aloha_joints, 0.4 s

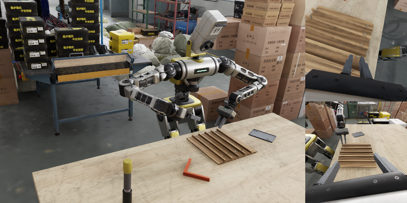R joints 36 80 -37 97 144 -78 84, 390 -282 242, 2 89 -46, 98 8 20, 100. L joints 54 54 -90 134 53 -44 -3, 283 39 65, 10 -64 -76, -99 -11 -4, 20. Torso joints 386. Base. Camera 1439 -1162 897, -78 48 -39, 50 86 5
[0.937, 0.938, -1.567, 2.330, 0.927, -0.767, -0.046, 0.18, 0.635, 1.390, -0.648, 1.690, 2.509, -1.354, 1.473, 0.91, 0.386, 0.000, 0.000, 0.000]

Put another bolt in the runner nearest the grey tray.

[1.194, 1.001, -1.608, 2.300, 1.154, -0.943, -0.563, 0.18, 0.635, 1.391, -0.648, 1.690, 2.509, -1.354, 1.473, 0.91, 0.386, 0.000, 0.000, 0.000]
